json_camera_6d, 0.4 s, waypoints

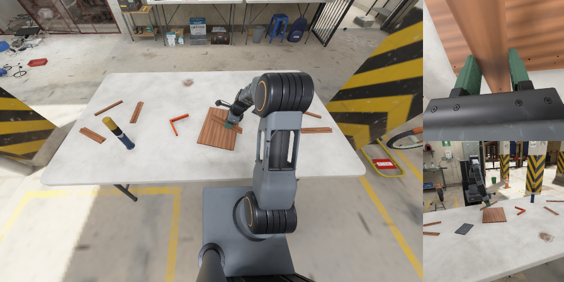R 94 -101 801, -29 49 82, 21 -81 55, 42. Base. Camera 710, 0 -55 -83
{"arm": {"position": [0.094, -0.101, 0.801], "rotation": [-0.932, -0.338, -0.133, 0.214, -0.806, 0.552], "gripper": 0.042}, "base": [0.000, 0.000, 0.000]}

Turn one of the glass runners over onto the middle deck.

{"arm": {"position": [0.060, -0.101, 0.831], "rotation": [-0.971, -0.194, 0.138, 0.238, -0.804, 0.544], "gripper": 0.034}, "base": [0.000, 0.000, 0.000]}
